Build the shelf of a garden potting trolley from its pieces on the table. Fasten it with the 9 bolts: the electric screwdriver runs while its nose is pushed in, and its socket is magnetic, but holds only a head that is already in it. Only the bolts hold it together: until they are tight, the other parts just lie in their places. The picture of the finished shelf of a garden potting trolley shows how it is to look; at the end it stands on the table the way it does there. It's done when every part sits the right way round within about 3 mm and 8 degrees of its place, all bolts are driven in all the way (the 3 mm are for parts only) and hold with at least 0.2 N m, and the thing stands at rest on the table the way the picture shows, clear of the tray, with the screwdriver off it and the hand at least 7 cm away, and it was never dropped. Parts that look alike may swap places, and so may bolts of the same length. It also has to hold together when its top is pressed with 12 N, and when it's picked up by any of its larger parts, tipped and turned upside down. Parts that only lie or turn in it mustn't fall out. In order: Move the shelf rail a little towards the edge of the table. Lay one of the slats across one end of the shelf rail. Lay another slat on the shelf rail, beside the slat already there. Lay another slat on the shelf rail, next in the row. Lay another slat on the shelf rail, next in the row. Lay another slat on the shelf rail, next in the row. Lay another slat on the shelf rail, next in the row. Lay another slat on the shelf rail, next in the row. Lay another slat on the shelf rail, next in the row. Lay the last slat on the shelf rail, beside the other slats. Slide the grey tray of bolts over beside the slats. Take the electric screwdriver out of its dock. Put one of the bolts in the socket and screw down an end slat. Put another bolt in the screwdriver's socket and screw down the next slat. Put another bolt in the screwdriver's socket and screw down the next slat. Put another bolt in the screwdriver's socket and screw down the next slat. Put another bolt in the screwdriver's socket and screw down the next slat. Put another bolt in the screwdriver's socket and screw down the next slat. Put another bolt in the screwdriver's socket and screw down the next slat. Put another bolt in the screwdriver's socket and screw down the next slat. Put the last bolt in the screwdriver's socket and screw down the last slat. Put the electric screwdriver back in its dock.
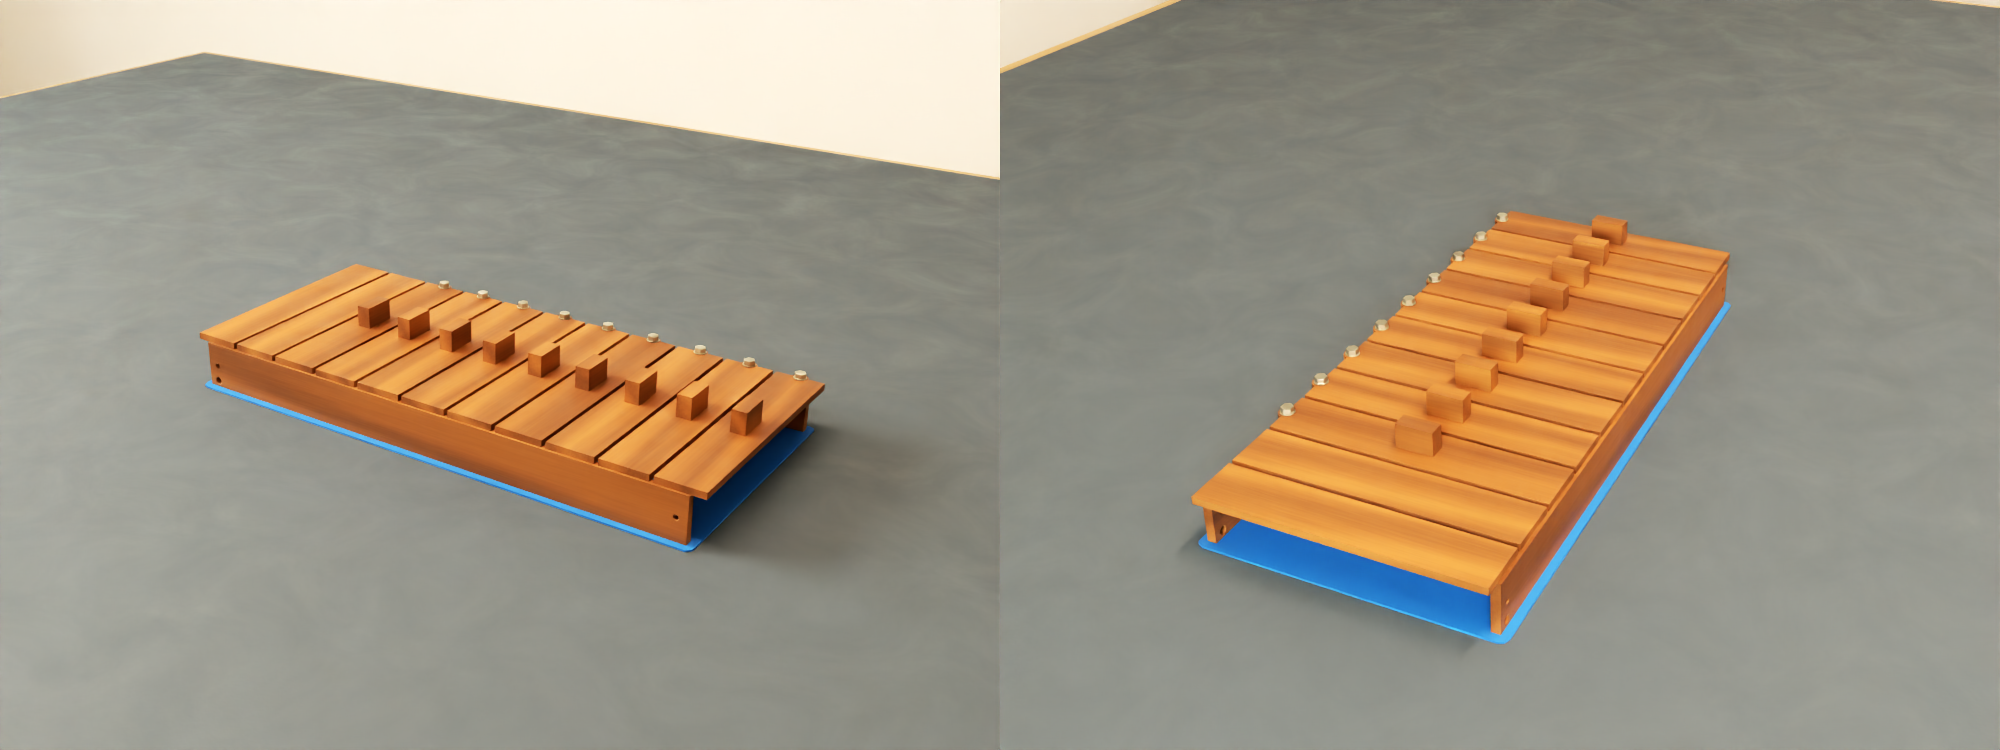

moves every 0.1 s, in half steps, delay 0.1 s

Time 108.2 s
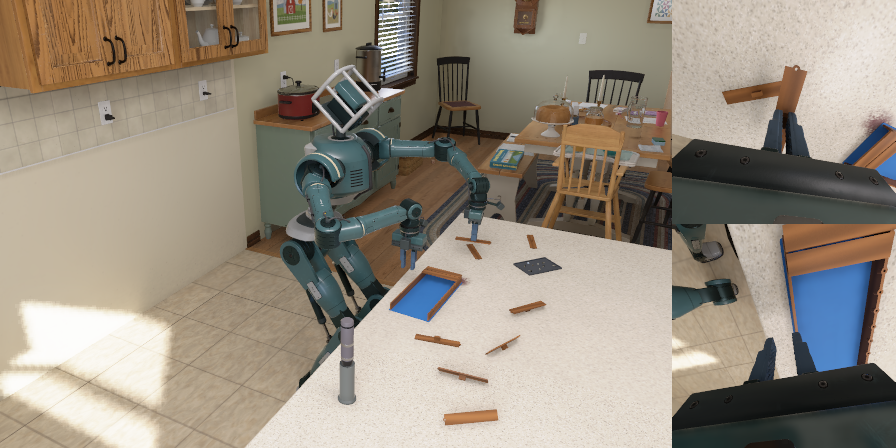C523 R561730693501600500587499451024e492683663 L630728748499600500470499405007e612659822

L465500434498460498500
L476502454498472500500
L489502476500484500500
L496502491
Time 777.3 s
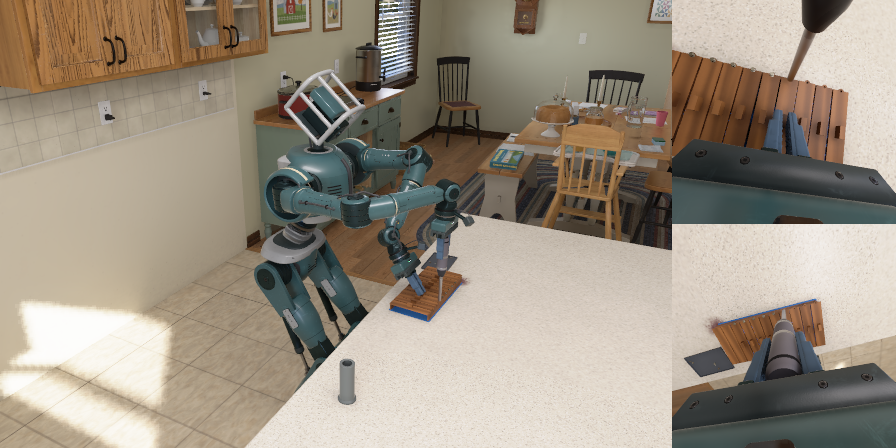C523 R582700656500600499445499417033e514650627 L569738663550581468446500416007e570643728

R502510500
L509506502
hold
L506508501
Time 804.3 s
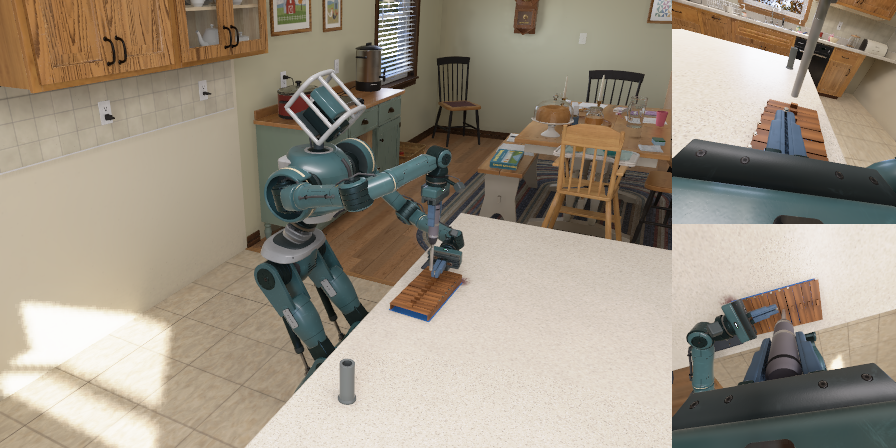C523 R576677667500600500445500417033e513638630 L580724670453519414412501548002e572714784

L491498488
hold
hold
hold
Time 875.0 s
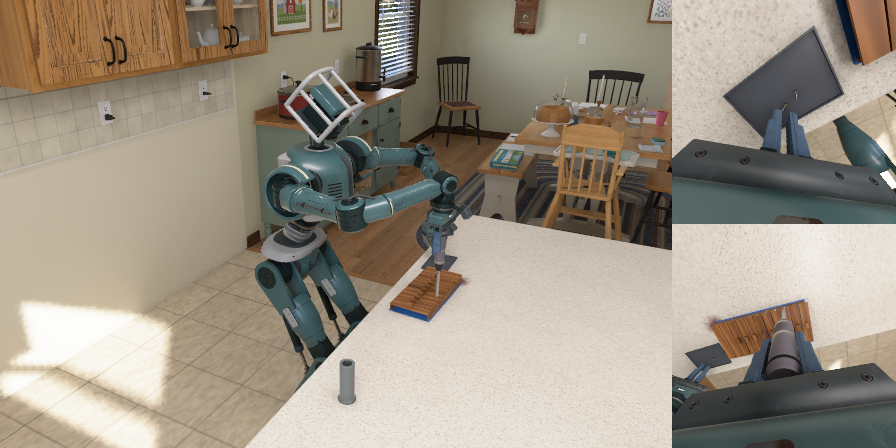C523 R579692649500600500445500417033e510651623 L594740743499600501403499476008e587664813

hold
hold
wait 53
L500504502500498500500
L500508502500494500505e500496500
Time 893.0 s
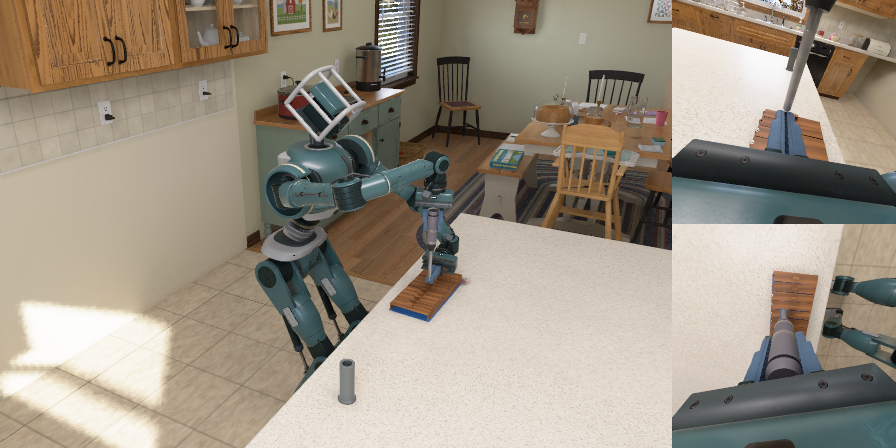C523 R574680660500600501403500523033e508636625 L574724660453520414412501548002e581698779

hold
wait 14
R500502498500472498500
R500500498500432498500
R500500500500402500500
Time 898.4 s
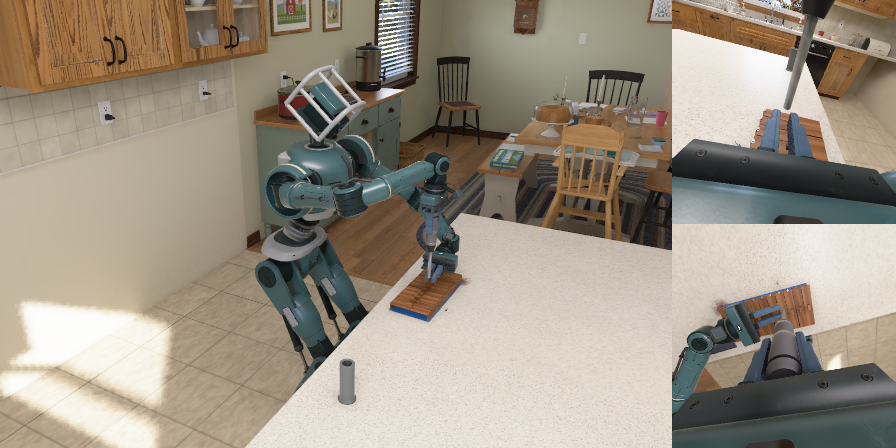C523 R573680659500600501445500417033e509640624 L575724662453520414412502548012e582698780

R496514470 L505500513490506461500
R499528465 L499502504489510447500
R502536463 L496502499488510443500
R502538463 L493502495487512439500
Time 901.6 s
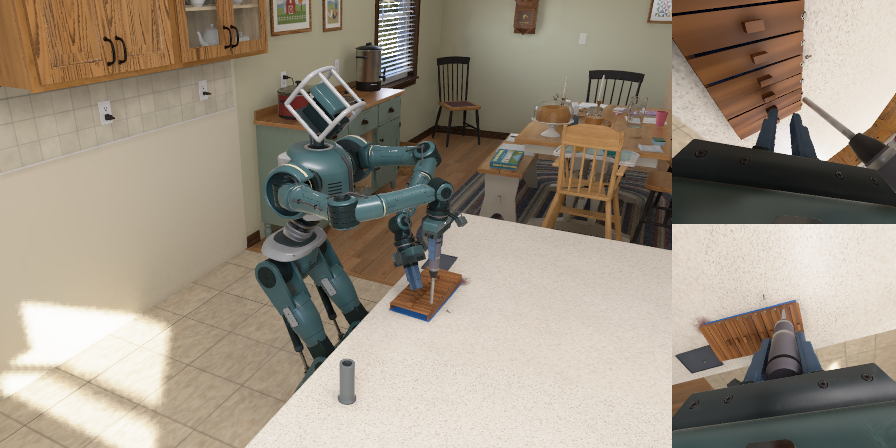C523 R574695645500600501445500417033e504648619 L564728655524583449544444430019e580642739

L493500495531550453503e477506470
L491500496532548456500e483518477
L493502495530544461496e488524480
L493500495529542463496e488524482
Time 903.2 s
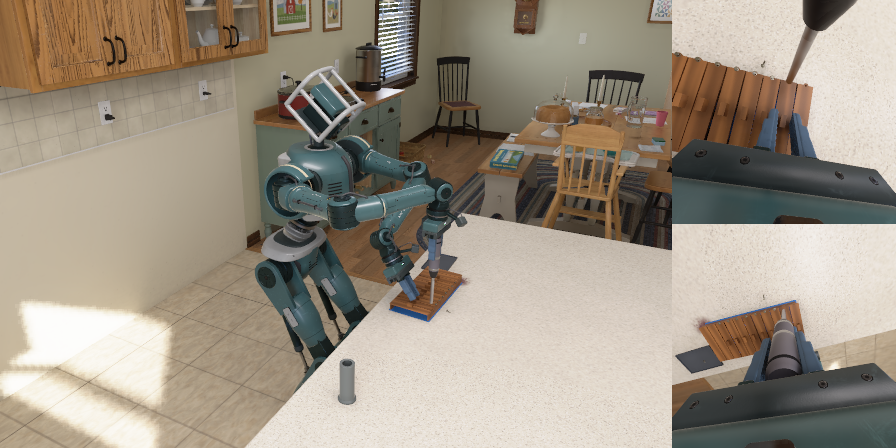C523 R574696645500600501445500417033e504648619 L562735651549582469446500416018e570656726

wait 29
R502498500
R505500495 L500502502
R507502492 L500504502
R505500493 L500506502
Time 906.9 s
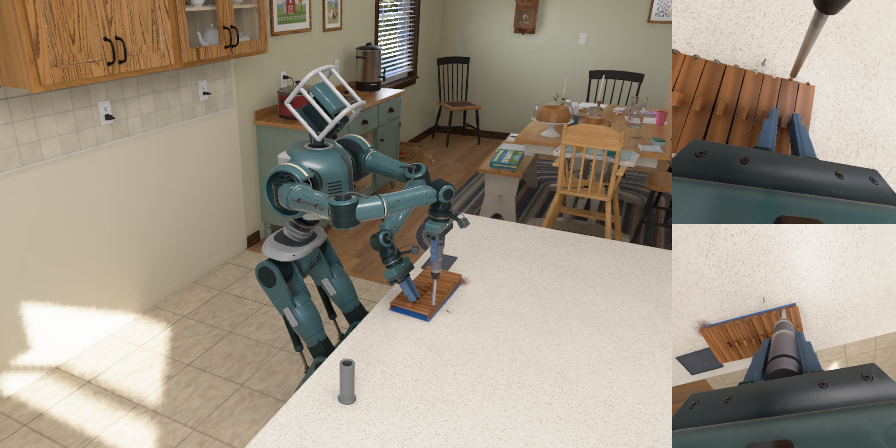C523 R576696643500600501445500417033e505648619 L562737652549582469446500416018e570658726

L498508500
R500502500 L502504500
R500500500
hold
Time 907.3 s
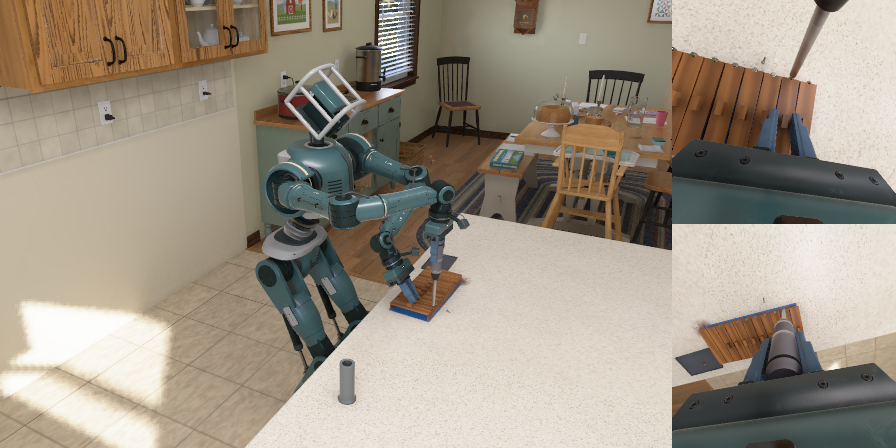C523 R575697643500600501445500417033e505647619 L562738652549582469446500416018e571661727

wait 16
R498500500
R498504500
R498506500
hold
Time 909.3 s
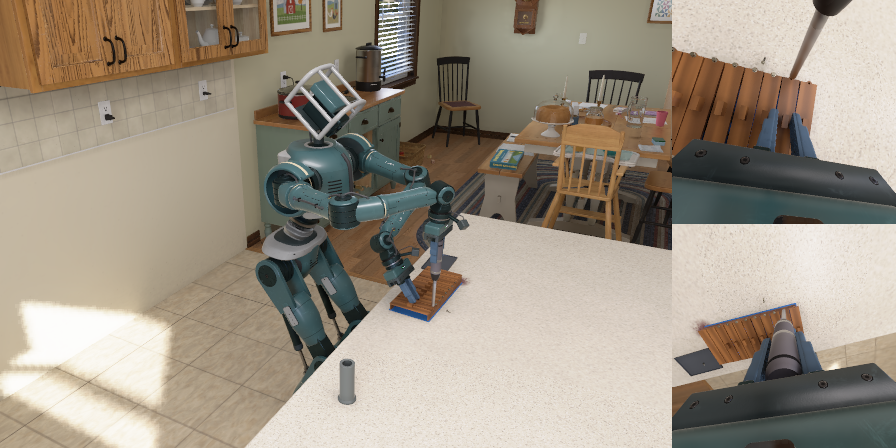C523 R575698643500600501445500417033e505648619 L562738652549582469446500416018e571661727

R500502500
hold
R500502500
hold
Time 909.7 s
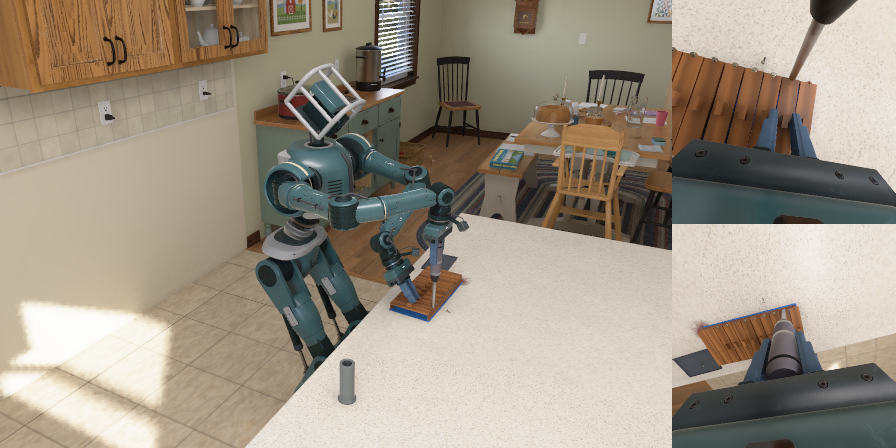C523 R575699643500600501445500417033e505648619 L562738652549582469446500416018e571661727

hold
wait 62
R500494500 L498494502
R500488500 L497486503500500498497
R500476500 L493468506500500498507
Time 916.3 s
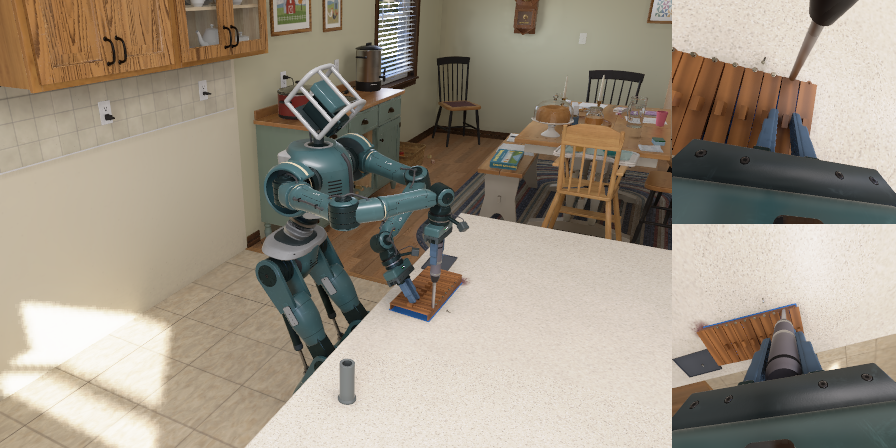C523 R575699643499600501445500417033e505648619 L562738652549582469446500416018e571660727

R500468500 L488454509500500500494
R500462500 L496452529503502503500
R500464500 L507464554508506509500
R500470502 L525480579515508511500
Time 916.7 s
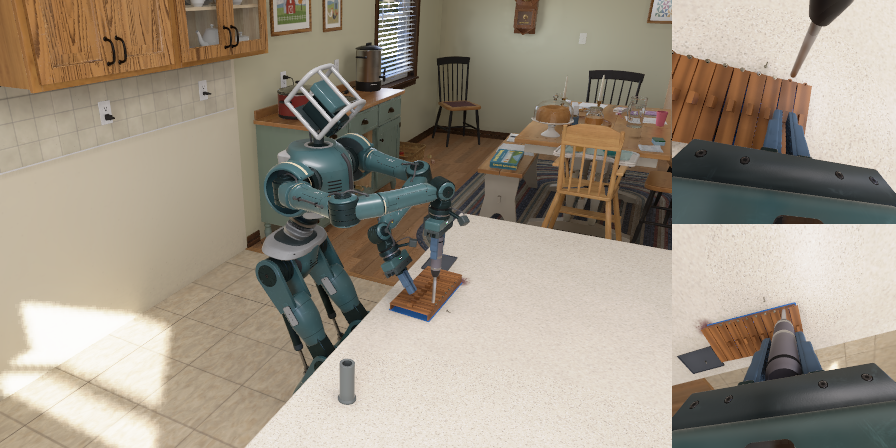C523 R575693643500600501445500417033e505646620 L560730655548582469446500416007e573655729

R500480502 L538496590517510513500
R500490500 L543510597517510515500
L544516599517510515500e550484590
L540514600517510515500
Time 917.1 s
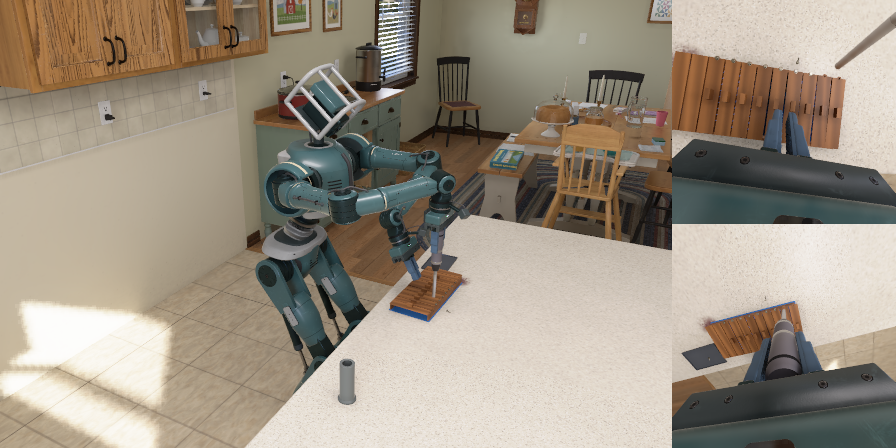C523 R575689643500600501445500417033e505644620 L567728673539589475440503420007e584651744

L538510600516510517500
L540510600516512517500
L544510599516512517500e523486597
R500498500 L543510597515512515500
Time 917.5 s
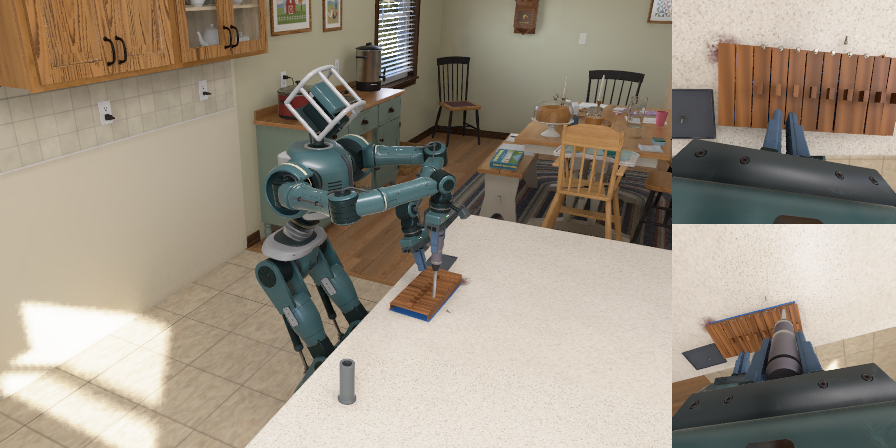C523 R575689643500600501445500417033e505644620 L575730694526595482433504426007e592648764

L543510597514512516500
L539512598514512517500
L537510596514512517500
L537510596514512517500
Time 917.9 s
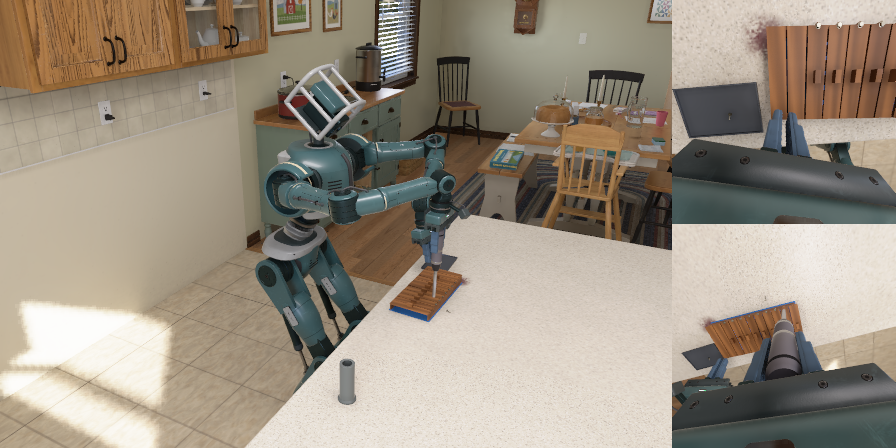C523 R575689643500600501445500417033e505644620 L583732714513599490427503432007e594646785

L537510596514512517500e488498578
L531520579511510514500
L521528551508506509500
L510530527
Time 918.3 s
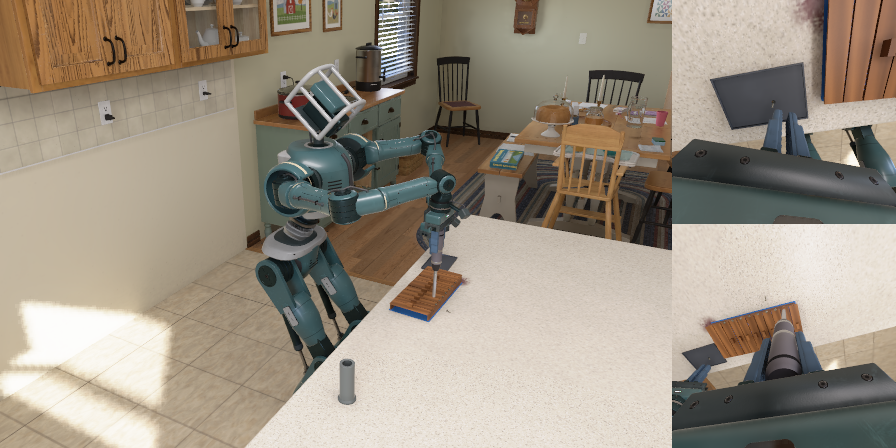C523 R575689643500600501445500417033e505644620 L590735733501600498421499439007e591647801

L506522509
L502512502500500500500
hold
hold
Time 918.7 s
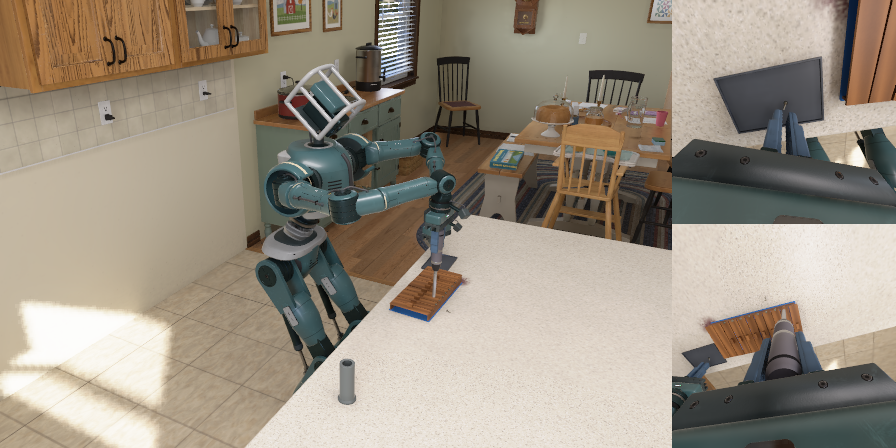C523 R575689643500600501445500417033e505644620 L592740736499600500420499439007e591649802

hold
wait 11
L500506500
L500512502
L498520502500502500500
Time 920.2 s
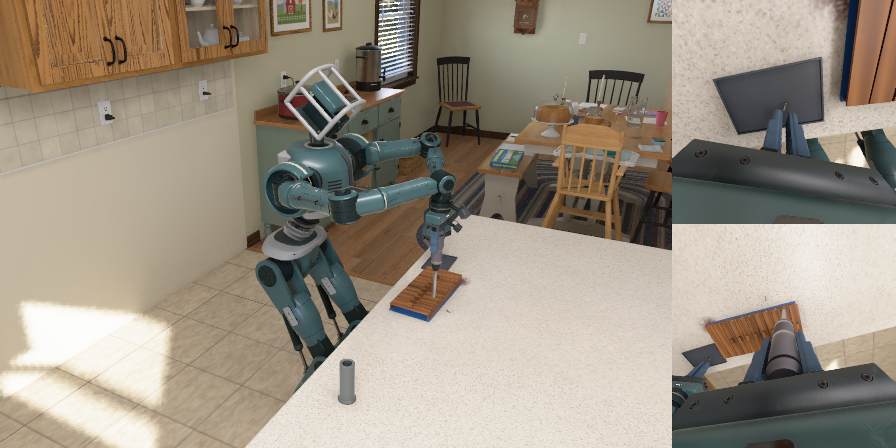C523 R575689643500600501445500417033e505644620 L592740736499600500420499439007e591649802

L499526504
L498524502
L498518502
L500512500
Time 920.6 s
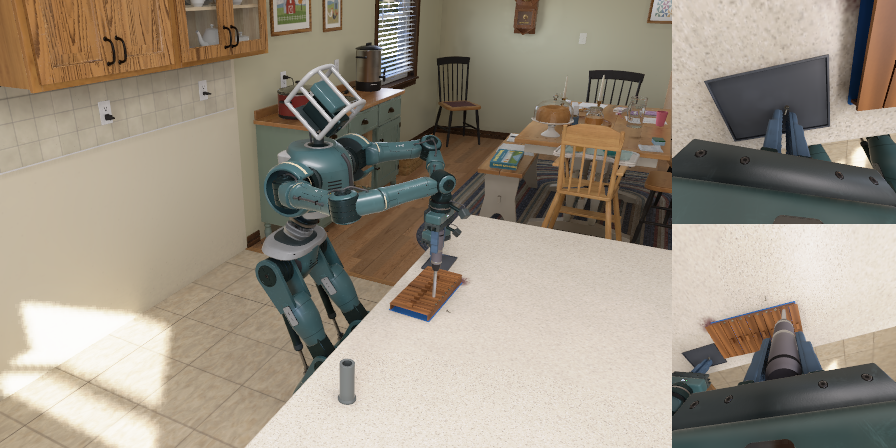C523 R575689643500600501445500417033e505644620 L592745737499600500420499440007e592652802

L502508500
hold
hold
L500500500500500500493
hold
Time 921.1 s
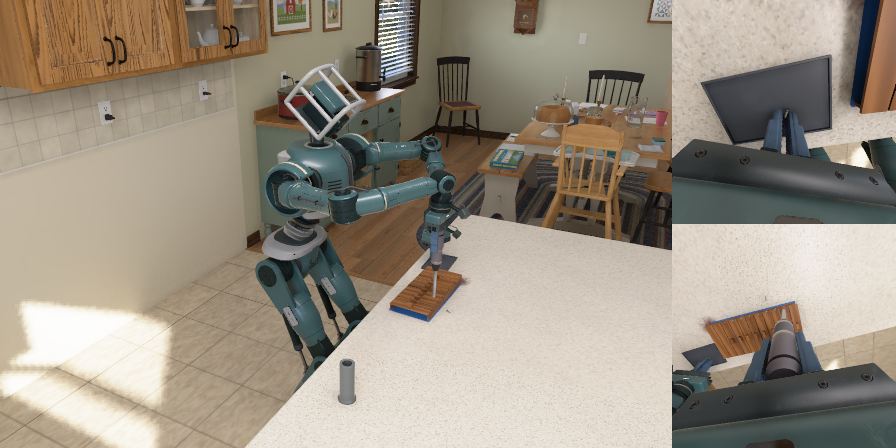C523 R575689643500600501445500417033e505644620 L592746737499600500420499440007e592653801

hold
hold
hold
hold
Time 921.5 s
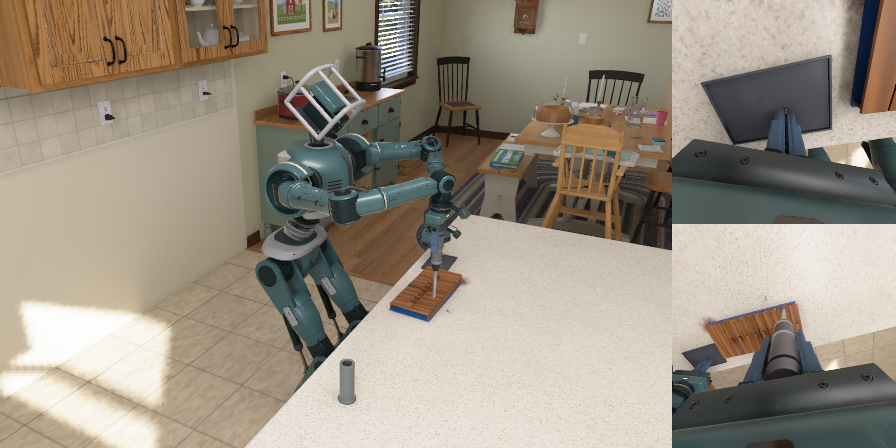C523 R575689643500600501445500417033e505644620 L592746737499600500420499440002e592653801

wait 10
R500496500 L498492500
R500494500 L498480498
R500488500 L499458494498490500500e496476509
R498484502e500492500 L500438490495478503500
R498484502 L496440480491458508500e494478518
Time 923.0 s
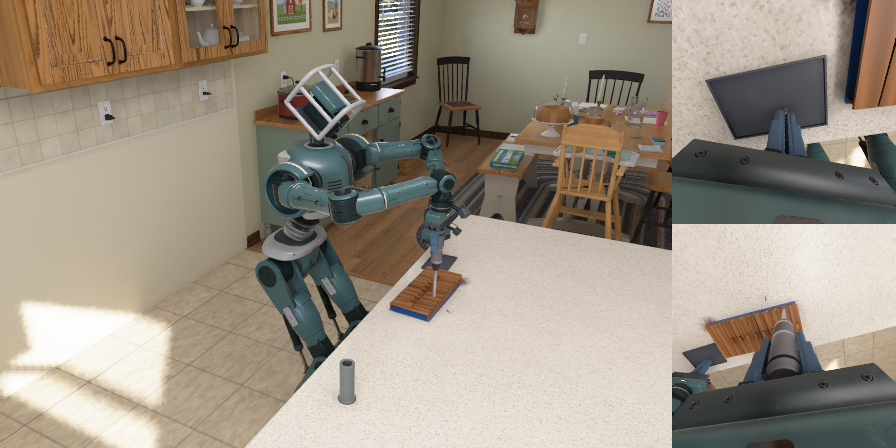C523 R576688643500600501445500417033e505644620 L592742736499600499421498438002e591650802

R498482502 L491456469488440511500
R497488505 L489478468487430515500
R500482508 L494482464487428517500
R498484511 L493492467488426521500e500504500
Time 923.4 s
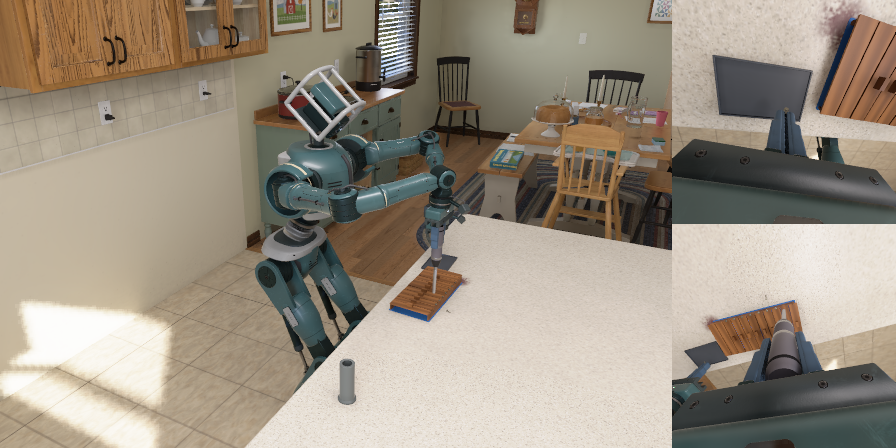C523 R575685644500600501445500417033e505643621 L591732731494599490451488414002e590648805

R500484508e500484502 L492496465489424523500
R498484509 L492496463491424524500
R498486511 L490496461492422528500
R497490513 L488500462493422532500
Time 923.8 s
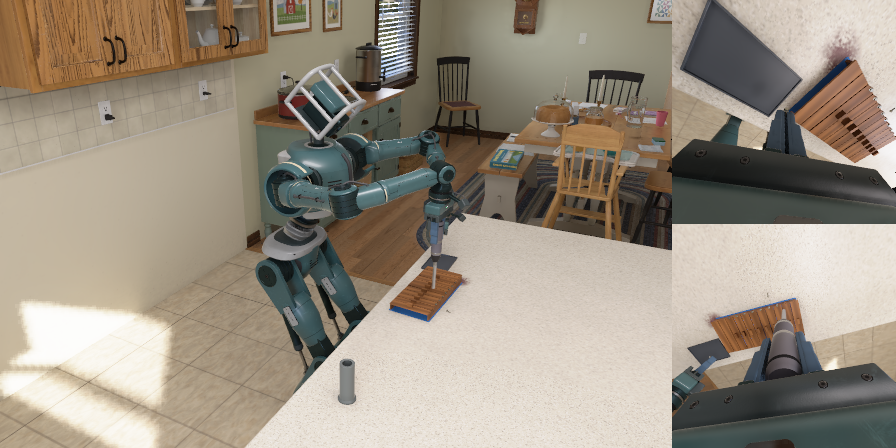C523 R575682646500600501445500417033e506640621 L590731723487596477506477403002e591648804

R499488515 L490498461493422536500
R497490515 L492496461496424538500
R497492515 L490496461498424539500
R497492515 L489496459499426543500e502510491
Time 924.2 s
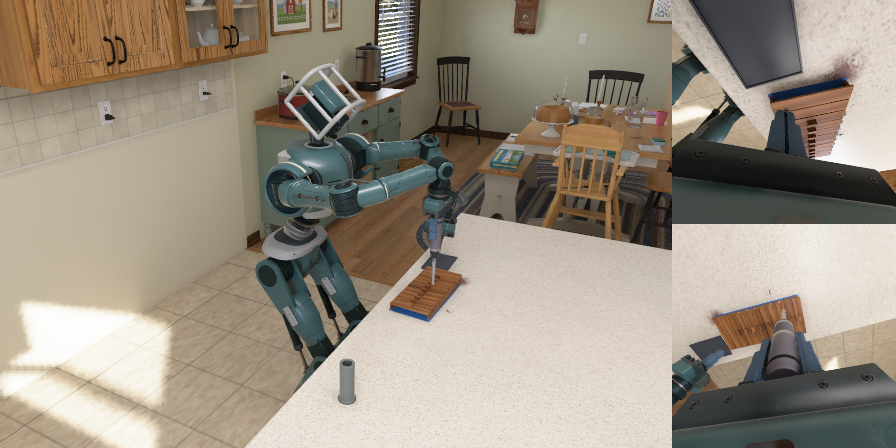C523 R574680648500600500445500417033e506639622 L588730715480591463562482423002e591652804

R497492515 L489496459500428547500
R497494515 L491494459500430549500
R497496515 L492496461503430551500e502512489
R499494515e503502505 L492496461505432552500
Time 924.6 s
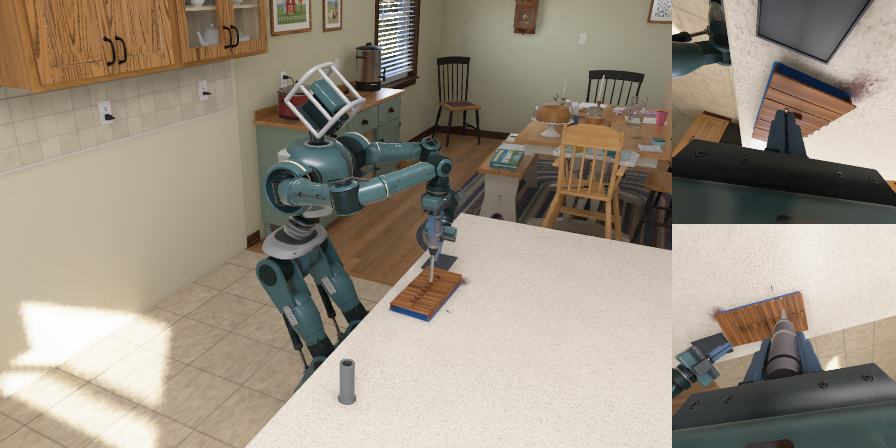C523 R574679651500600501445500417033e507638622 L586729706474583451594509466002e592655802

R499496516 L490494461506434556500e503512487
R497498515 L490496463506438558500
R497490517 L492492463507440560500
R497494517 L491494465509442561500
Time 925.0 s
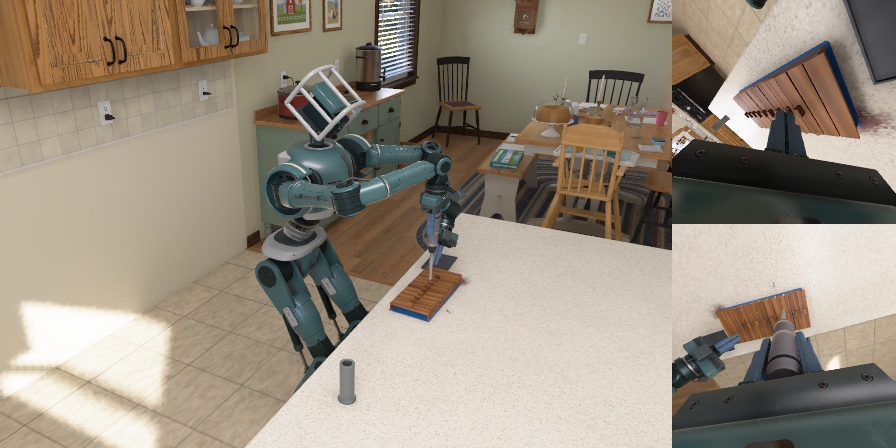C523 R574679655500600501445500417033e507639623 L585729699469574440587547512002e592658799

R497496517 L492494463512444565500
R497496515 L494494462512446567500
R497496513 L494496462512450567500e497538488
R497496513 L492494463513452569500e492554493
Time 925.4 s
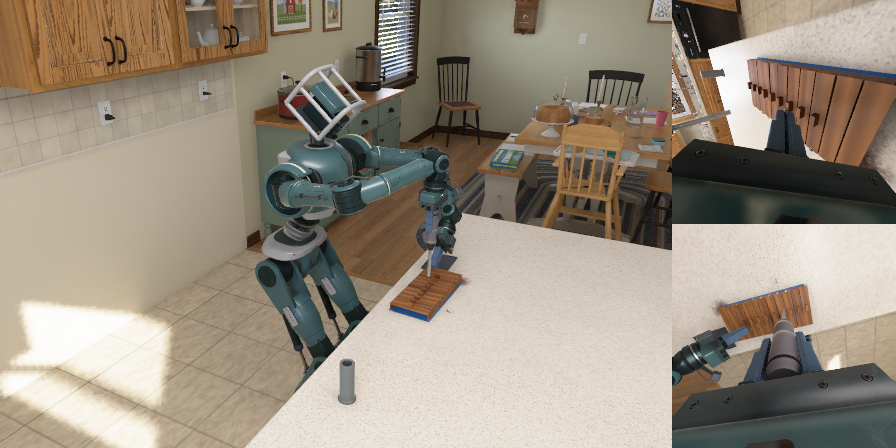C523 R573678658500600501445500417033e508638624 L583728691463563431545577546002e593663796

R497494515 L492494463513454571500e489560494
R498494511 L492494463513458573500e484564493
R497496507 L492494463515460572500e481566490
L492494463518464574500e481564488
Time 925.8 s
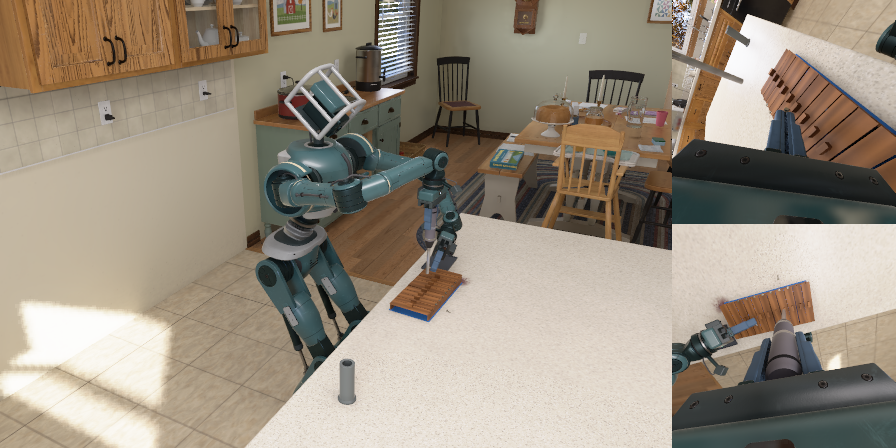C523 R572677661500600501445500417033e509637624 L582727683459549423485580558002e590674794

L492492465516466576500e478562484
R500498500 L491494467515472572500e476560483
L491494469514476567500e478550482
L493496469515480560500e479544478
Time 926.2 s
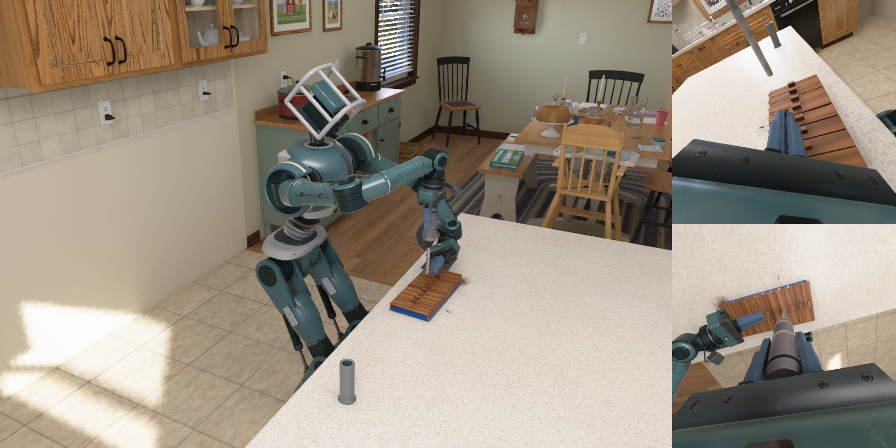C523 R572677661500600501445500417033e509637624 L580726676455534418435551557002e586687791

L493494469514484554500e479540476
L488496464513486550500
L485496458510488545500e482532465
L483496459506492529500
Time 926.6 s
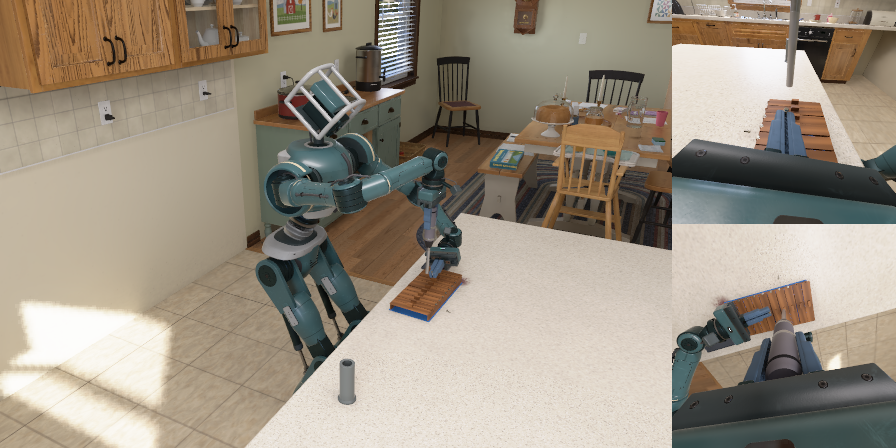C523 R572677661500600501445500417033e509637624 L578725669453523415415514550002e582695786

L482496465503498512500
L484496475500500502500
L488500482
hold
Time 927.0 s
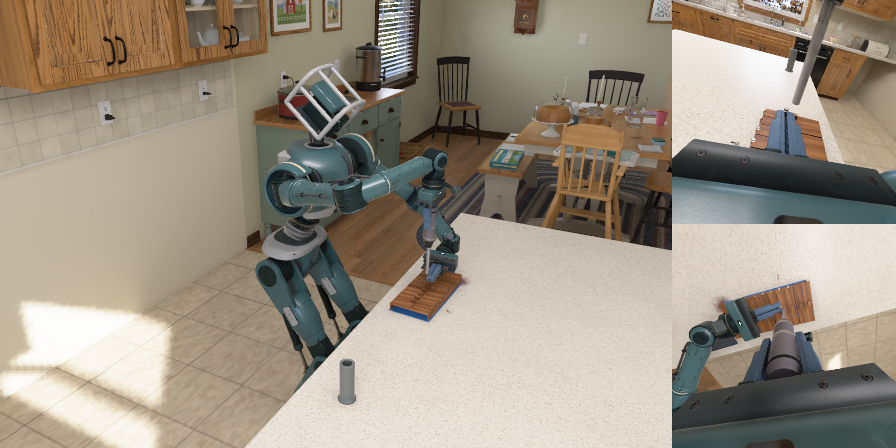C523 R572677661500600501445500417033e509637624 L575724661453519414412501548002e580698779

hold
L500500500
hold
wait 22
R503500497
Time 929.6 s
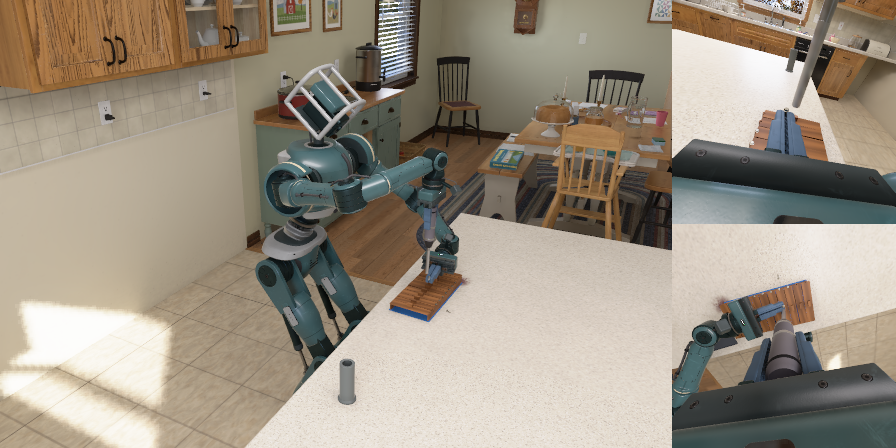C523 R572677661500600501445500417033e509638624 L574724660453519414412501548002e580699778

R509502494
R509506492
R507506494
R503506495 L500498500
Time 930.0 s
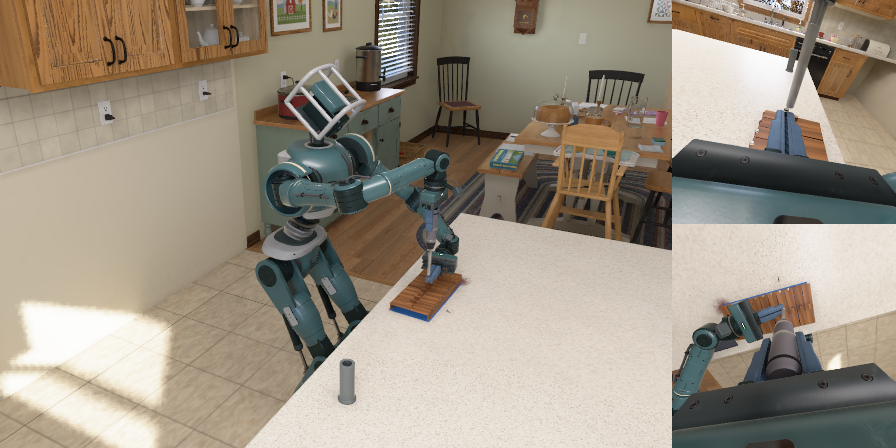C523 R573679660500600501445500417033e509638624 L574724660453519414412501548002e580699778

R500504498
R498502500
R500498502
R500498502
